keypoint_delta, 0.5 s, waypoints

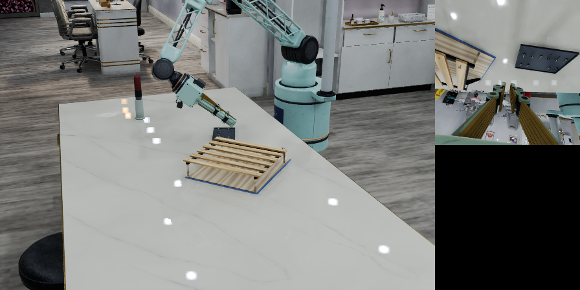R 42 688 1959, 79 61 -5, 5 1 100, 14. Base. Camera 786, 0 38 93, 100 1 0

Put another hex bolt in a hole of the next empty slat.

R423584571538430500538429500
